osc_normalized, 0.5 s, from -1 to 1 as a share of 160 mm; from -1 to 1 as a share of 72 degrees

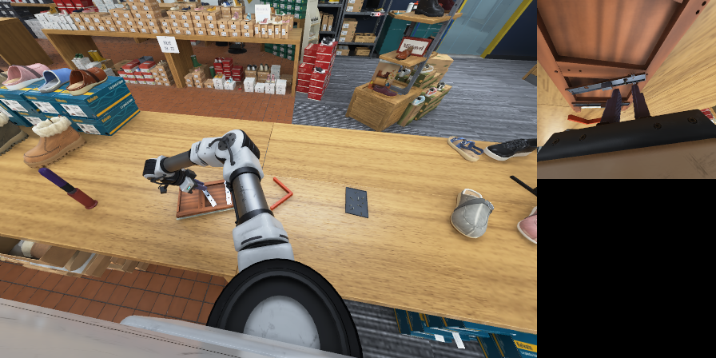R 693 387 60, 39 -36 -85, 67 74 0, 20. Base. Head 9 50. Camera 246 12 705, 64 10 -77, 16 -99 0

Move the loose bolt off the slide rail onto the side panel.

[0.013, -0.015, -0.044, -0.108, -0.108, -0.037, 0.76, 0.000, 0.000, 0.000, 0.000, 0.000]
